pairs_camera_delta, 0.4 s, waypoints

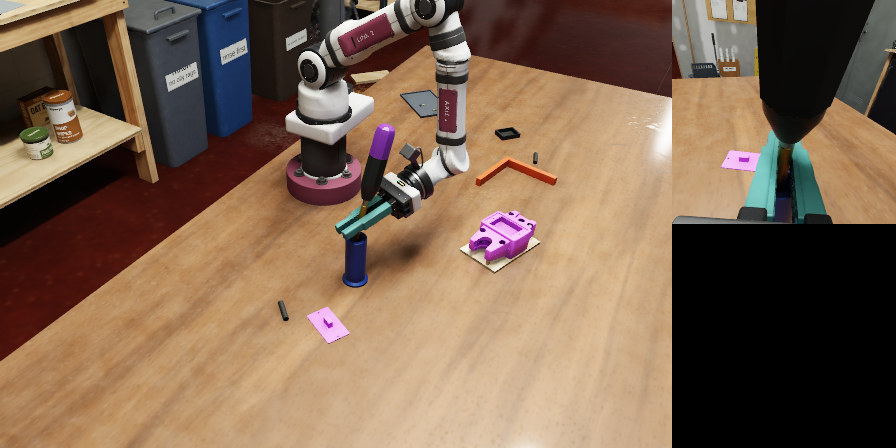R 17 9 1043, -80 53 -29, -56 -50 66, 10. Camera 1528, 0 -79 -61

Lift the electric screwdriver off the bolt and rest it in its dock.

position x=+1 y=+9 z=+8 rotation rx=-5.2 ry=-4.6 rz=+5.9 grip=-10
